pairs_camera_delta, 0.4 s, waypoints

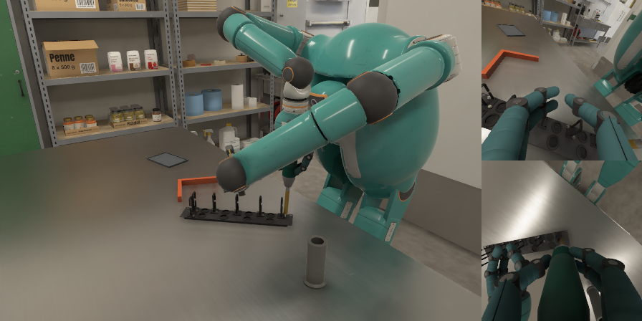R 125 15 895, -3 91 40, 95 15 -28, 25, tips 0 -22 145, 12 19 146, -12 22 146. L 4 57 950, 8 12 99, 97 -24 -5, 8, tips 0 13 146, 12 -12 147, -12 -13 147. Base. Camera 1259, -2 -93 -36

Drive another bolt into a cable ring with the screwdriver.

R: position x=-2 y=-1 z=-1 grip=-15 thumb thumb_x=+0 thumb_y=+27 thumb_z=-11 index index_x=+0 index_y=-18 index_z=-8 middle middle_x=+0 middle_y=-24 middle_z=-11 | L: position x=+0 y=+0 z=+0 grip=+1 thumb thumb_x=+0 thumb_y=+0 thumb_z=+0 index index_x=+0 index_y=+0 index_z=+0 middle middle_x=+0 middle_y=+0 middle_z=+0 | base forward=+0 left=+0 turn_left=+0.0
